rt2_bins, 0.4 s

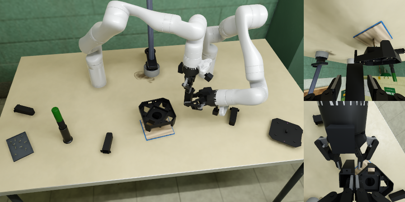R 442 119 272, 0 0 -100, 81 -58 0, 2. L 437 139 188, -50 -71 -50, 82 -57 0, 53. Camera 1292 -143 1121, -68 7 -73, 12 99 -1

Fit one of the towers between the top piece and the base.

0 128 128 129 128 128 128 254 134 136 134 128 128 128 98
